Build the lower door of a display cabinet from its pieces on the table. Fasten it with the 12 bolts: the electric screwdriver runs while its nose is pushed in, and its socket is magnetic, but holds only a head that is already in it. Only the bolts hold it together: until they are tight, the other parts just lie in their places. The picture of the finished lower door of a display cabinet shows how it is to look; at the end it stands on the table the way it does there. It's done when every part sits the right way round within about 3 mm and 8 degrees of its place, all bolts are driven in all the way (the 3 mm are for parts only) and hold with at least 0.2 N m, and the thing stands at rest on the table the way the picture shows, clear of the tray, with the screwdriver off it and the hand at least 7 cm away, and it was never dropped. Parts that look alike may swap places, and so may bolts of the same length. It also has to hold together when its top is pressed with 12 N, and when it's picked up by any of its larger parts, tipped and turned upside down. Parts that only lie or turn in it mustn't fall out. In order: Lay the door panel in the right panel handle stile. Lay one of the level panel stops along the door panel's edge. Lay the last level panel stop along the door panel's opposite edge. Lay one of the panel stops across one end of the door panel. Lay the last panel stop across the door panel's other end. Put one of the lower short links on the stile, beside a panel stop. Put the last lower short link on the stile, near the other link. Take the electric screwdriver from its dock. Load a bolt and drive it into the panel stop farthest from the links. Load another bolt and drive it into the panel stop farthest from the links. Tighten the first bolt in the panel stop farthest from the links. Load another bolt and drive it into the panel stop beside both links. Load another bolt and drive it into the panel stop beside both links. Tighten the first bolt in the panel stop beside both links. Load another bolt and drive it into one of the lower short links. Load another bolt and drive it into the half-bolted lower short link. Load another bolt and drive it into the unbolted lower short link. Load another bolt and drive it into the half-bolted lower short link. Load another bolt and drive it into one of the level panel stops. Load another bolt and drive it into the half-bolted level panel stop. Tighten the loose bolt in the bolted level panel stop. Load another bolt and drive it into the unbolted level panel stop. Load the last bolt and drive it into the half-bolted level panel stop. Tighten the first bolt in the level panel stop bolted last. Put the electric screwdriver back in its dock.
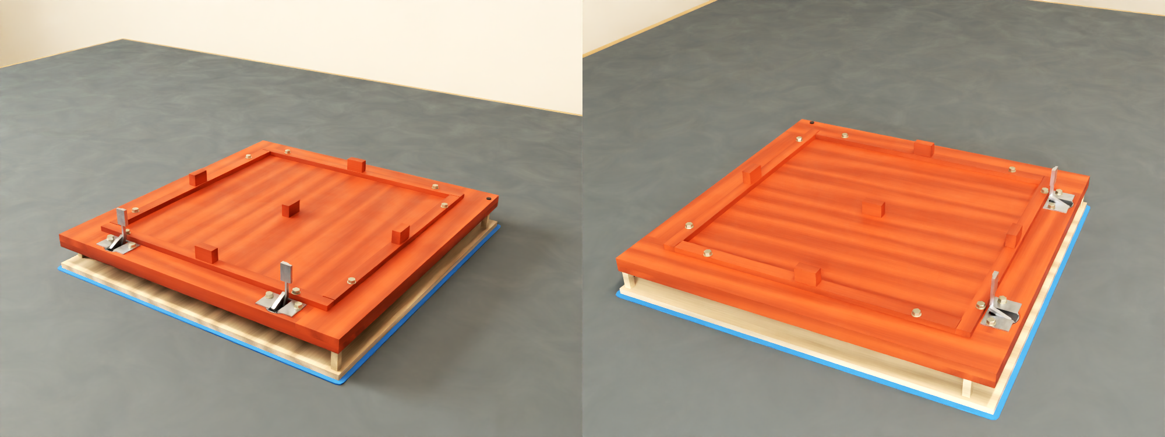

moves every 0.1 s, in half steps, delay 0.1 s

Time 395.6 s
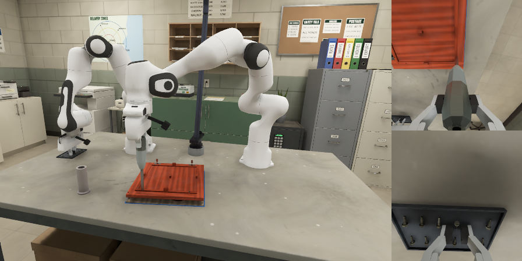C514 R321615559500600500496500400011e369466559 L450560449500600500498500400034e550473505

hold
L500510500
hold
hold
hold
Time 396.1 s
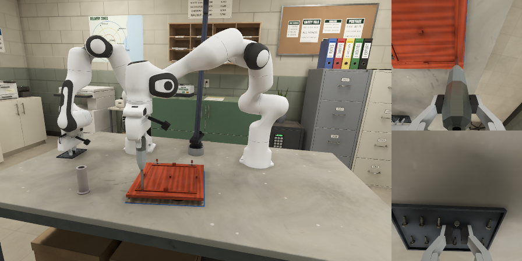C514 R321615559500600500496500400011e369466559 L450560449500600500499500400034e550473505

hold
hold
L500510500
hold
hold
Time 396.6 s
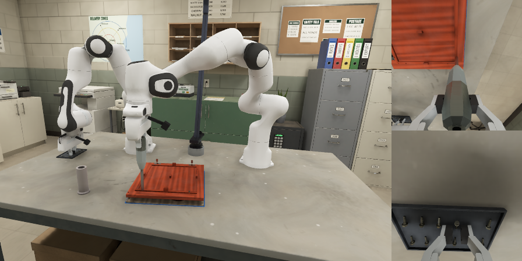C514 R321615559500600500496500400011e369466559 L450560449500600500498500400034e550473505

hold
hold
hold
hold
hold
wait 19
